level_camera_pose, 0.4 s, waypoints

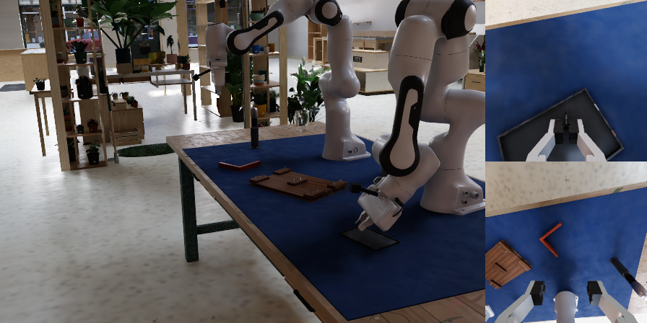R -115 280 2209, 0 100 0, -15 0 99, 50. L 321 568 1368, -69 72 -4, -5 0 100, 6. Camera 610, -1 26 97, 100 3 0
R471570802500600500485500599050 L580642592431572496495500600006

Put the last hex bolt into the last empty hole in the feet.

L570633600423563510529520594000
